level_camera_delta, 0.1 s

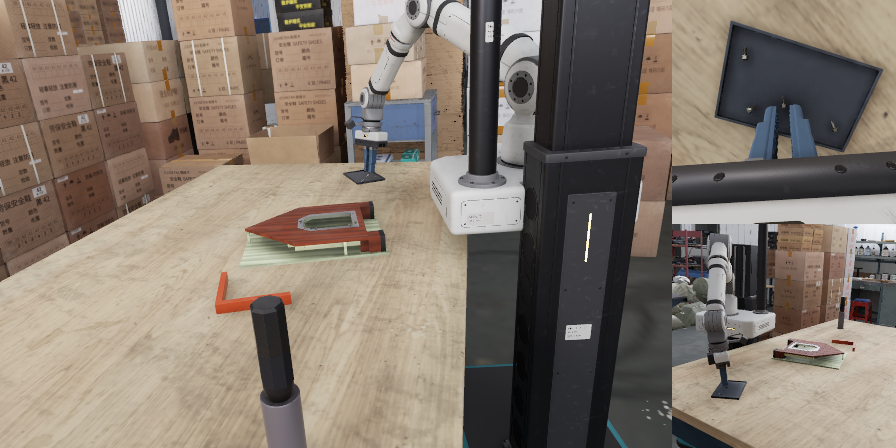R 80 397 1594, -11 99 -9, -62 0 78, 11. Base. Camera 427, -3 34 94, 100 8 0

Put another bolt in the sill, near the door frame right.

R501502501500499500500 B500500500
